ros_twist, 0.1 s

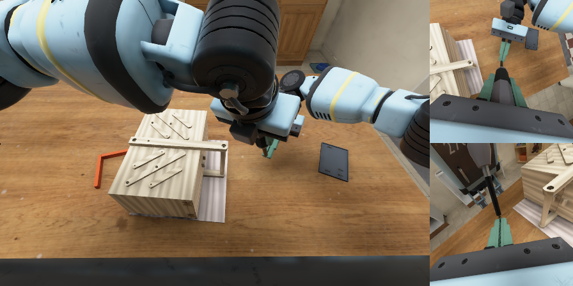R 463 -147 166, -77 41 -48, 53 84 -14, 2. L 404 -88 309, 30 -32 -90, -52 -84 13, 29. Base. Camera 179 -1 568, 62 0 -78, -1 -100 0

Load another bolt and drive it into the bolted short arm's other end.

right_twist: {linear: {x: 0.000, y: 0.000, z: 0.000}, angular: {x: 0.00, y: 0.00, z: 0.00}}
right_gripper: {position: 0.000}
left_twist: {linear: {x: 0.000, y: 0.000, z: 0.000}, angular: {x: 0.00, y: 0.00, z: 0.00}}
left_gripper: {position: 0.000}
cmd_vel: {linear: {x: 0.000, y: 0.000}, angular: {z: 0.00}}
